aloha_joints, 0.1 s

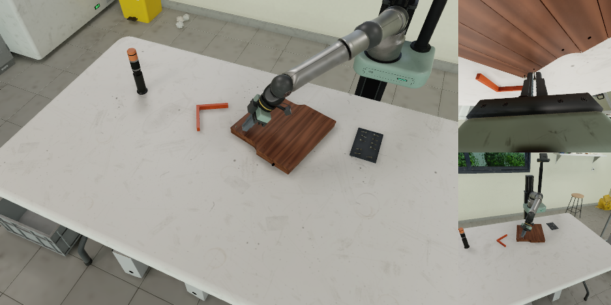R joints 6 67 -43 50 24 45 30, 744 -380 821, 26 -48 -84, 87 49 -1, 6. Torso joints 402. Base. Camera 1635 2 1849, -56 -29 -77, -42 91 -3
[0.113, 1.166, -0.750, 0.877, 0.416, 0.780, 0.520, 0.05, 0.402, 0.000, 0.000, 0.000]

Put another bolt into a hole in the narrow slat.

[0.114, 1.164, -0.745, 0.887, 0.421, 0.767, 0.517, 0.00, 0.402, 0.000, 0.000, 0.000]
